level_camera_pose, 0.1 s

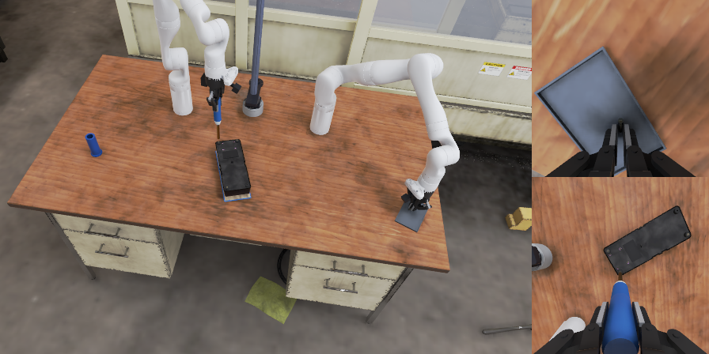R -129 1094 1210, 0 100 0, -31 0 -95, 30. L 677 1362 946, 0 100 1, -43 0 90, 7. Camera 2151, 4 79 62, 100 -5 0
R468774553500600500469500405030 L669841486500600501457500590007

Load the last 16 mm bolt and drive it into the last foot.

R468773553500600500469500405000 L669841486500600501456500590008
